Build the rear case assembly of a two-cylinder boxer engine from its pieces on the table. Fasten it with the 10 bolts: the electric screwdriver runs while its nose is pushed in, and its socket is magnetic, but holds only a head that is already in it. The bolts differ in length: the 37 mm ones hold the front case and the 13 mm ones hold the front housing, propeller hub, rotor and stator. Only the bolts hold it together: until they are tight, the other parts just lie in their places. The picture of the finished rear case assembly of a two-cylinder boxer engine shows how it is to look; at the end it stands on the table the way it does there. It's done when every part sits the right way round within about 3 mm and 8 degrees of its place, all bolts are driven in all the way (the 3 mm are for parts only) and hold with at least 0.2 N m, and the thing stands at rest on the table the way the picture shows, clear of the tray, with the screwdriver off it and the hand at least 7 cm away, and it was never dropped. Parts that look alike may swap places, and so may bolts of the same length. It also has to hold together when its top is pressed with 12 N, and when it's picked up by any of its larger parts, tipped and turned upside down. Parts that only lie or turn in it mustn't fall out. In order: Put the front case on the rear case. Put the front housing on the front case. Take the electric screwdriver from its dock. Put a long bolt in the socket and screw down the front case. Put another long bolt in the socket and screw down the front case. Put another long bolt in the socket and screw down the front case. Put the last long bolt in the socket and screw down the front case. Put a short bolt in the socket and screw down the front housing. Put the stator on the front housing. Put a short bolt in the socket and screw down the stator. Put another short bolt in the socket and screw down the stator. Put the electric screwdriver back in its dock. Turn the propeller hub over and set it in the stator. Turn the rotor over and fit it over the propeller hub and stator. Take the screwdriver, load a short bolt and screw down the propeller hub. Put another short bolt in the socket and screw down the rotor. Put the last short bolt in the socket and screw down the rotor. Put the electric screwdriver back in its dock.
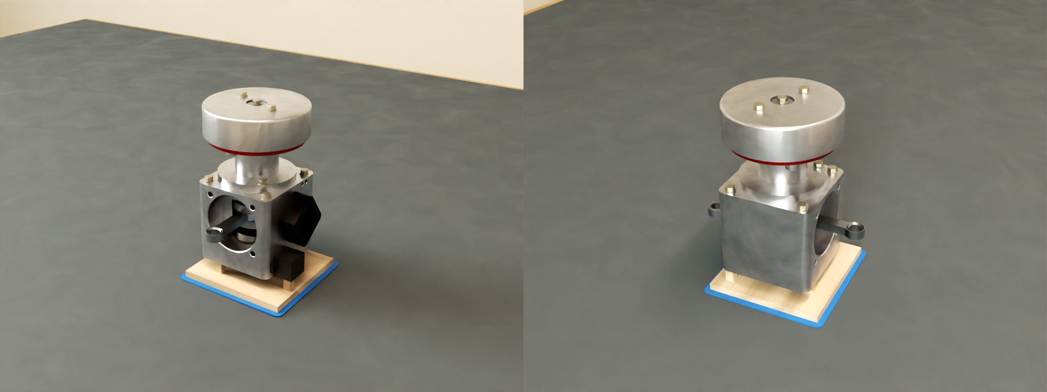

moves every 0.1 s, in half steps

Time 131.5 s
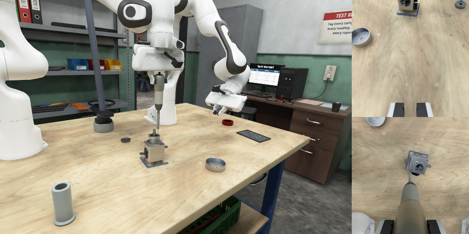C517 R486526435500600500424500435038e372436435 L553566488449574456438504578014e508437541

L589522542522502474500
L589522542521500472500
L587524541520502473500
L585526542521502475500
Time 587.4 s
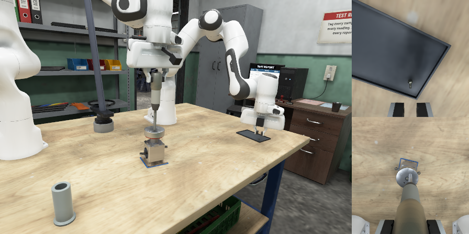C517 R484523422500600500425500434037e370436433 L608590490500600500585500447014e549461552

hold
hold
hold
hold
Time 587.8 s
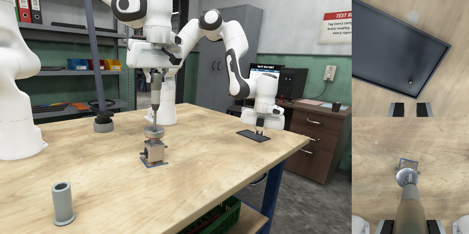C517 R484523422500600500425500434037e370436433 L608590490500600500585500448014e549461552

hold
hold
hold
R500508500
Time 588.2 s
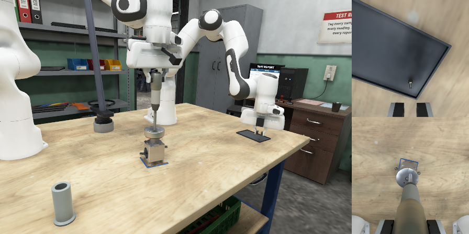C517 R484523422500600500425500434037e370436433 L608590490500600500585500447014e549461552

hold
hold
hold
hold
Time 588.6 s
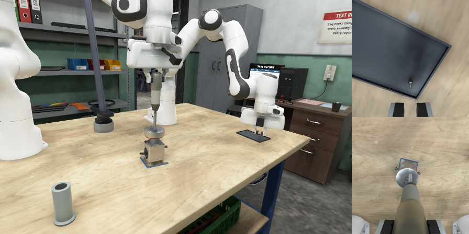C517 R484523422499600500425500434037e370436433 L608590490500600500585500447014e549461552

hold
hold
hold
hold
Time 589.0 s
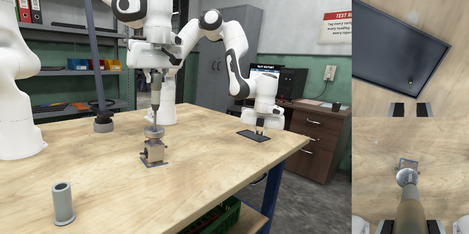C517 R484523422499600500425500434037e370436433 L608590490500600500585500447014e549461552

hold
hold
hold
hold
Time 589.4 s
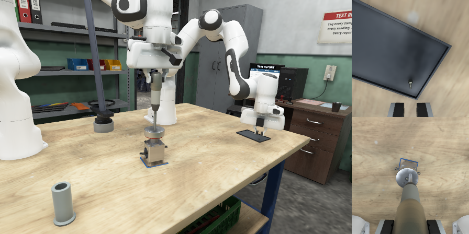C517 R484523422499600500425500434037e370436433 L608590490500600500585500447014e549461552

L500502500500500500493
L499508498500498500500
L499516498500496500500
R500508500 L499522498500492500500
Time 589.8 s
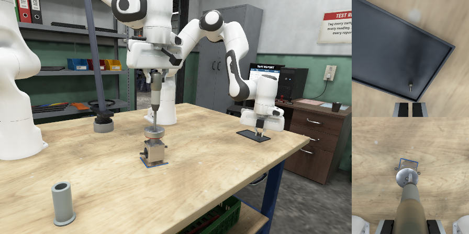C517 R484523422499600500425500434037e370436433 L608593490500600500586500449005e550462551

L499524498500492500500
L499522498500496500500
L501516502
R500508500 L503508501
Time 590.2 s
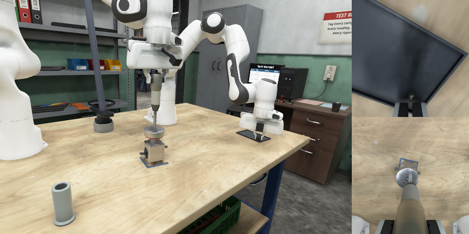C517 R484524422499600500425500434037e371436433 L608596490500600500588500452005e552464550

L501504502500500500500
L504502507
R500508500 L505500509
L506500511
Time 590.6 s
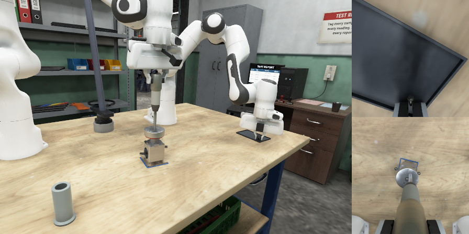C517 R484524422499600500425500434037e371436433 L609597491500600500588500452005e552465550

L505500509
L506500506
L504500503500500500505
hold
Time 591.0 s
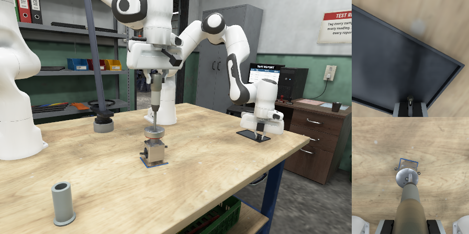C517 R484524422499600500425500434037e371436433 L610597492500600500588500452005e552465551

hold
hold
L500502500500504500500
L497502499500514500500
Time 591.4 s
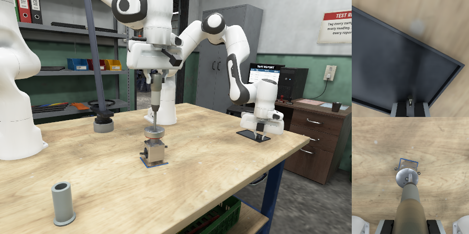C517 R484524422499600500425500434037e371436433 L610597492500600500587500451009e552465551

L497502499500518500500
L497502499500512500500
L500504500
L500504500
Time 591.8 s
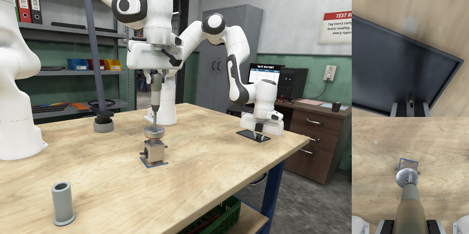C517 R484524422499600500425500434037e371436433 L609598492500600500583500444009e553466552

hold
hold
hold
hold
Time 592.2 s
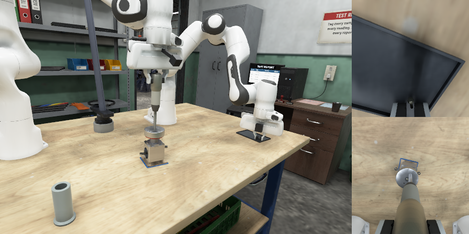C517 R484524422499600500425500434037e371436433 L609598492500600500583500444009e553466552

hold
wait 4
L500500500500502500491
hold
L500500500500500500500
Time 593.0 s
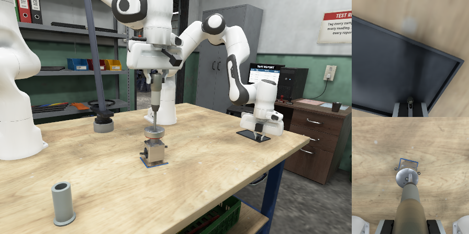C517 R484524422499600500425500434037e371436433 L609598492500600500582500443002e553466552

hold
hold
hold
hold
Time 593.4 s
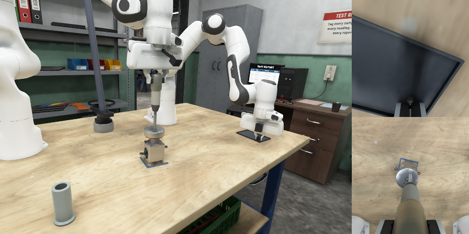C517 R484524422499600500425500434037e371436433 L609598492500600500582500443002e553466552

hold
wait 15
L500496500
L499488498
L498476492499492503500
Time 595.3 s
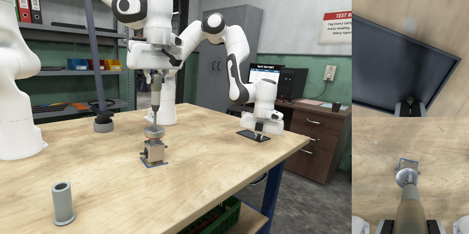C517 R484524422499600500425500434037e371436433 L609596492500600500583500444002e552465552

L498466483497484506500
L494458469492474511500
L491452455491462516500e492490511
L477450442490450524500
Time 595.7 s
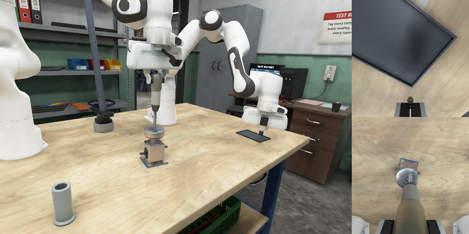C517 R484524422499600500425500434037e371436433 L608587484491599493593506465002e550462553

R498508501 L461450437489442529500
L446452439490440531500
L437456443490440533500
L425462450492442536500
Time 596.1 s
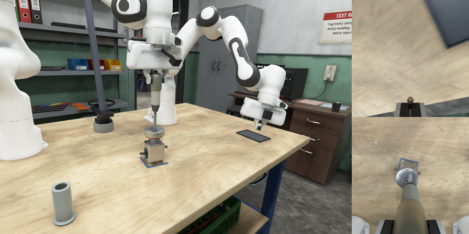C517 R484524422500600500425500434037e371436433 L596577472475594479596527507002e547458553

L417466457496444539500
L414470463500444541500
L410472469502446545500
L410474477504448545500e482484517
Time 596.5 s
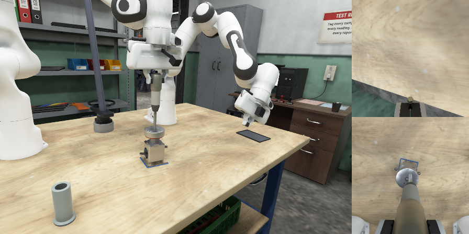C517 R484524422500600500425500434037e371436433 L580571465461586467577550540002e542454554

L408476482507450546500
L404480487509452550500
L403482489510452552500
L403484494513456552500
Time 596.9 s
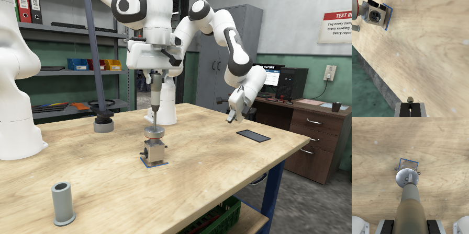C517 R484524422500600500425500434037e371436433 L560566461447572455536567565002e538451557

L402484497515458553500
L402486499516462555500e493496520
L402486499517464557500
L402486501519468560500
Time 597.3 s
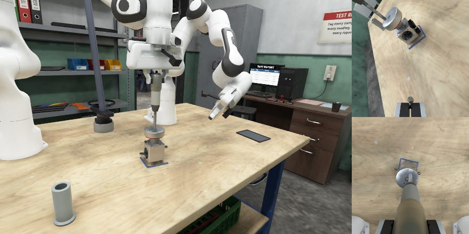C517 R484524422500600500425500434037e371436433 L537563460436553444482560578002e535449561

L402486504521470559500
L404486507522474561500
L405484509522476561500
L407486510523480558500
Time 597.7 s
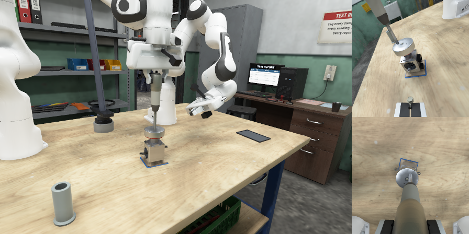C517 R484524422500600500425500434037e371436433 L519560461429535439449535579002e536450564

L410490511521486555500
L424492507516490546500e527524512
L440494503512492534500
L463496500509496520500
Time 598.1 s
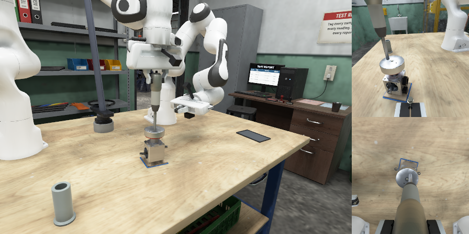C517 R484524422500600500425500434037e370436433 L501558463426517435434503575002e540454566

L480498497505500509500
L494500497502500504500
hold
hold
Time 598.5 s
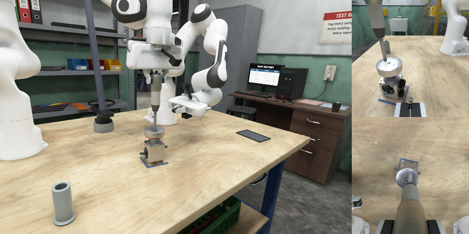C517 R484524422500600500425500434037e371436433 L500558462426516435434500575002e541455566

hold
L500500500
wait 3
R500502500
R500496500
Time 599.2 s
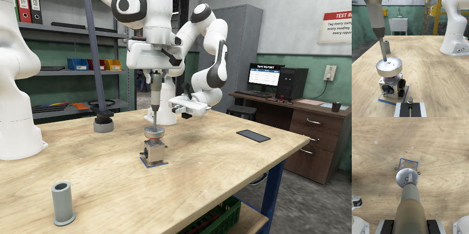C517 R484523422500600500425500434037e370436433 L500558462426516435434500575002e541455566

R498484501
R500472504
R501456515 L497500499
R505452527 L494500494
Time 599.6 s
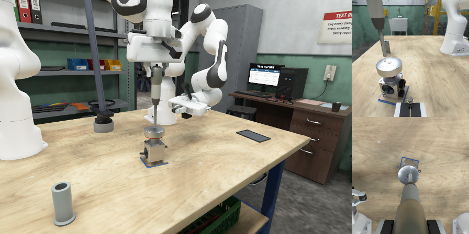C517 R484517424500600500425500434037e369435433 L500558462426516435434500575002e541455566

R508458544 L487500489
R510466560 L481502483
R513476577 L475502479
R512484585 L472502474
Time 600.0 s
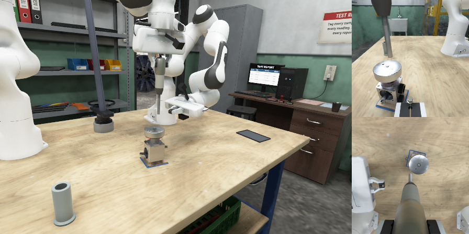C517 R487511438500600500424500435037e368435435 L496558458426516435434500575002e544457563

R513490577 L472500474
R510492563 L475500479
R506494545 L481500486
R504496528 L487500489
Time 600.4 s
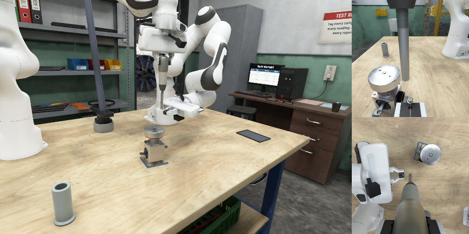C517 R488510449500600500425500434037e371436437 L491558454426516435434500575002e547459558

R501498515 L492500493
hold
L500500500
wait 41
L500500500500500500507
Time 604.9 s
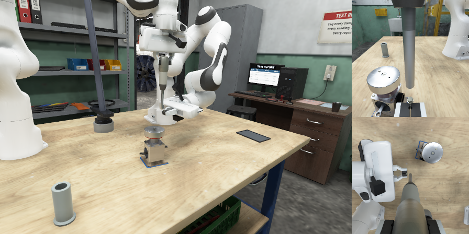C517 R488510451500600500425500434037e371436437 L490558454426516435434500575002e548460557

L499500498
L495498496
L492496493
L488496491
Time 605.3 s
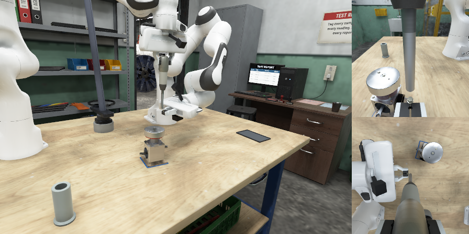C517 R488510451500600500425500434037e371436437 L489558453426516435434500575002e548460557

L491496491
L494496494
L499496498
L500496500
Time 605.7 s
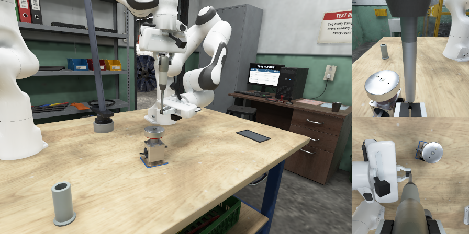C517 R488510451500600500425500434037e371436437 L488557451426516435434500575002e548460556

L500496500
L500496500
L502496499
hold
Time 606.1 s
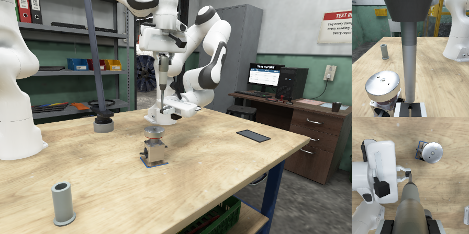C517 R488510451500600500425500434037e371436437 L488556451426516435434500575002e548460556

L503498501
L501498502
hold
R500500500 L498498501
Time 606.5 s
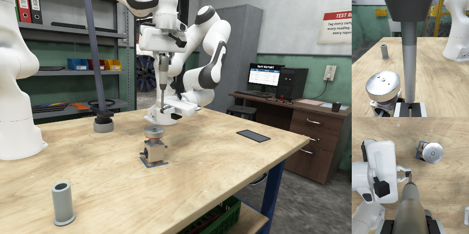C517 R488510451500600500425500434037e371436437 L488556452426516435434500575002e547459556

L497498499
hold
L499496498
L502494499
